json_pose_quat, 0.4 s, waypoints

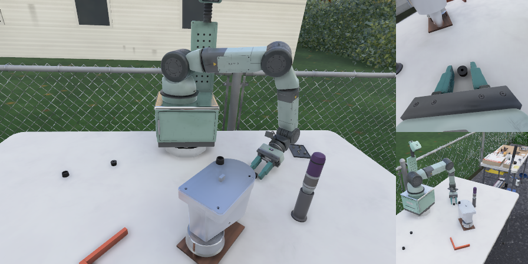R 238 266 20, 50 -71 -50, -82 -58 0, 40. Camera 923 -43 551, -89 10 -45, 9 100 4
{"arm": {"position": [0.238, 0.266, 0.020], "rotation": [0.229, 0.768, -0.399, 0.446], "gripper": 0.040}}

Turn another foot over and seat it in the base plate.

{"arm": {"position": [0.238, 0.266, 0.021], "rotation": [0.229, 0.769, -0.399, 0.444], "gripper": 0.000}}
